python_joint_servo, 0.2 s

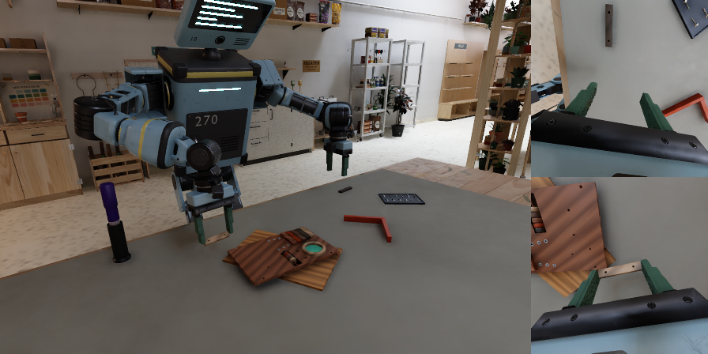R joints 103 39 -101 87 -100 69 46, 559 -237 94, 10 1 -99, 8 -100 0, 71. L joints 61 60 -46 113 68 -97 128, 427 341 122, 0 0 -100, 100 -8 0, 74. Torso joints 456. Base. Camera 1213 -500 472, -80 51 -31, 55 83 -3
right.servo_j([1.794, 0.686, -1.769, 1.511, -1.740, 1.207, 0.795])
right.gripper.move(0.071)
left.servo_j([1.060, 1.041, -0.810, 1.974, 1.189, -1.693, 2.242])
left.gripper.move(0.074)
torso.move(0.456)
base.move(0.000, 0.000, 0.000)

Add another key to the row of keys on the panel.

right.servo_j([1.781, 0.661, -1.765, 1.536, -1.788, 1.141, 0.656])
right.gripper.move(0.060)
